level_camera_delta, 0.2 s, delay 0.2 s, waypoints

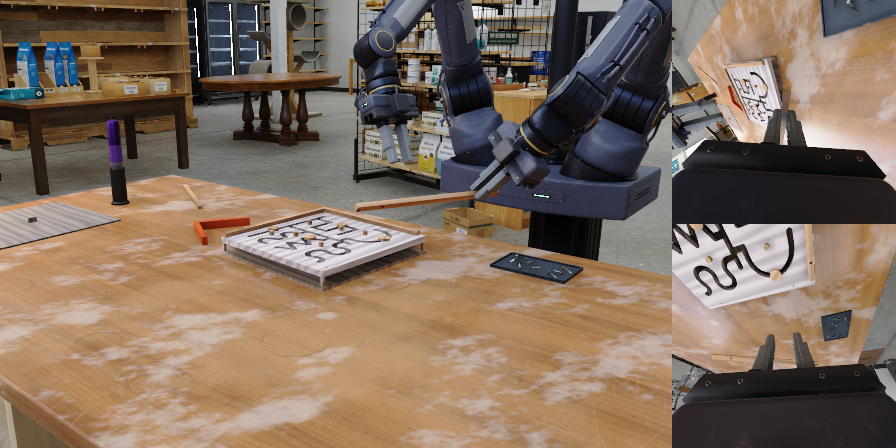R 123 222 1263, 21 90 -38, 81 5 58, 26. L 258 261 1141, -55 74 40, 31 62 -72, 9. Base. Camera 431, 0 27 96, 100 0 0

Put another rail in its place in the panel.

R514479436489512487500 L492482550510490506491 B500500500
